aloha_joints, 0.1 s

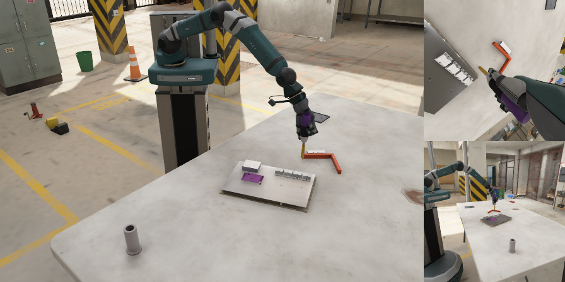R joints -56 59 71 12 -110, 506 599 192, 83 23 -51, -54 54 -65, 0, tips 72 92 78, 22 53 86, 5 43 73. Torso joints 716. Base. Camera 1693 394 815, -87 -12 -48, -11 99 -4
[-0.980, 1.034, 1.239, 0.214, -1.924, 0.00, 0.072, 0.092, 0.078, 0.022, 0.053, 0.086, 0.005, 0.043, 0.073, 0.716, 0.000, 0.000, 0.000]

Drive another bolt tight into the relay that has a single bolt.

[-0.909, 1.024, 1.251, 0.212, -1.925, 0.00, 0.064, 0.096, 0.080, 0.022, 0.052, 0.081, 0.005, 0.044, 0.067, 0.716, 0.000, 0.000, 0.000]
